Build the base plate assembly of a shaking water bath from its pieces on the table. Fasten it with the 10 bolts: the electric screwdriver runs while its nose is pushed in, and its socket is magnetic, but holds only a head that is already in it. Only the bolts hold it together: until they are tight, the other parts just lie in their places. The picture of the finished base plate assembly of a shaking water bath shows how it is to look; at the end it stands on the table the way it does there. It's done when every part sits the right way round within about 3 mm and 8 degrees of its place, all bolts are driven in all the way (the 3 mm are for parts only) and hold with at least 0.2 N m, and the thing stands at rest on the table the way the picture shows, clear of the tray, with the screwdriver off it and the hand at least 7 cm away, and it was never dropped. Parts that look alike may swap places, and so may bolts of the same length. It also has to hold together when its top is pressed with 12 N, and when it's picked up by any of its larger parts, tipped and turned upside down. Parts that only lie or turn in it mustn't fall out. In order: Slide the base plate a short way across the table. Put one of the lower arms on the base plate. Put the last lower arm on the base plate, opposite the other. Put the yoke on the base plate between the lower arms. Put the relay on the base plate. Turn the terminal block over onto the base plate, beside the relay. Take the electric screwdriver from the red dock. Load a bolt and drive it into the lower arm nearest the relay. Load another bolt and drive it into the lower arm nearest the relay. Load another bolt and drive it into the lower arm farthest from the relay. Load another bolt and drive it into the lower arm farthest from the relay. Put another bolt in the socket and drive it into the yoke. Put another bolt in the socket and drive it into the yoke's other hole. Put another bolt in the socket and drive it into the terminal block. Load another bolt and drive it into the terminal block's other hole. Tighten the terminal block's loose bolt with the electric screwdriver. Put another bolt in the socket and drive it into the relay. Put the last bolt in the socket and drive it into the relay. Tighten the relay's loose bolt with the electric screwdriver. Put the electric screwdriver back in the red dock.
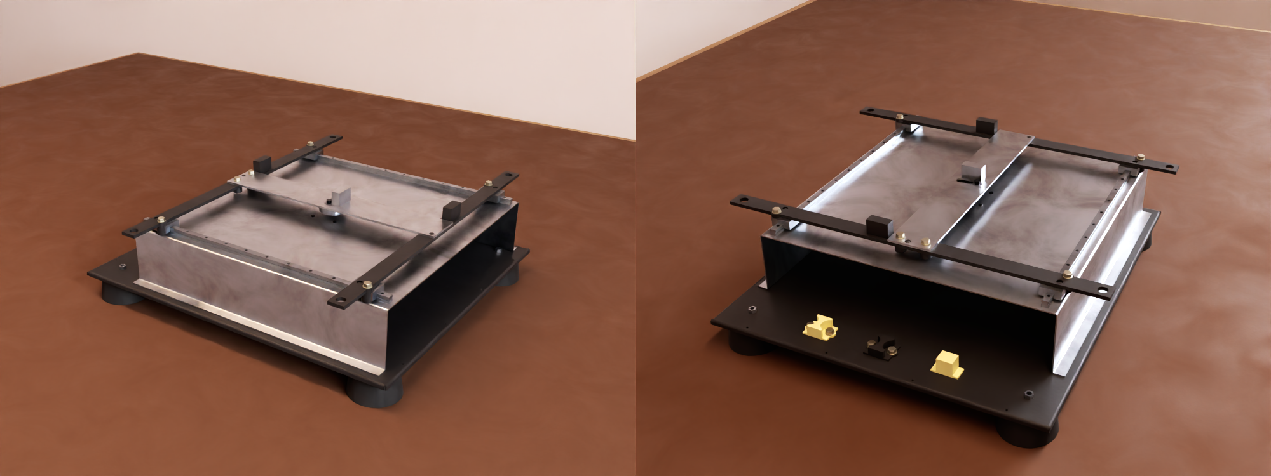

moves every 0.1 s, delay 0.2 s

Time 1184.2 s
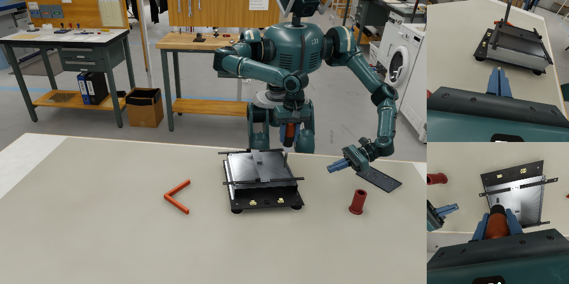C532 R569645478499600501401499489034e513589528 L607682483409541489488500599002e683639556

R556495508
R554495508
R549498508
R541501507
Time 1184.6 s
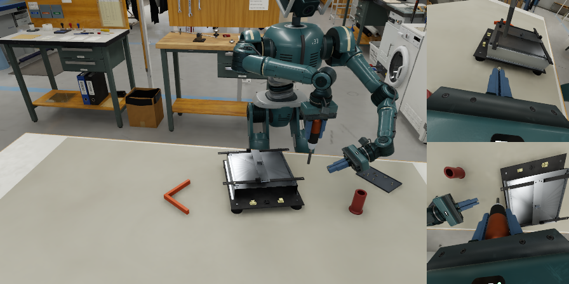C532 R589643480499600501401499489034e527588525 L607682483409541489488500599002e683639556

R531504504
R520506503
R510506502
R504504501
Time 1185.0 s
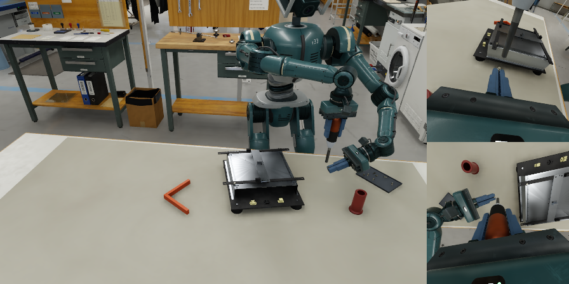C532 R606645483499600501401499489034e543589525 L607682483409541489488500599002e683639556

hold
R500500501
hold
hold
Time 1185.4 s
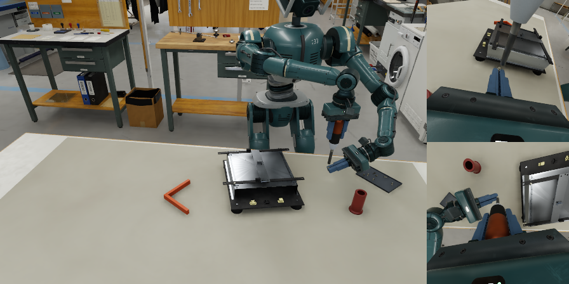C532 R607646483499600501401499489034e544590525 L607682483409541489488500599002e683639556

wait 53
L500498500500500502500
L499496501500500506500
L499494502499500510500
L499494503499500511500
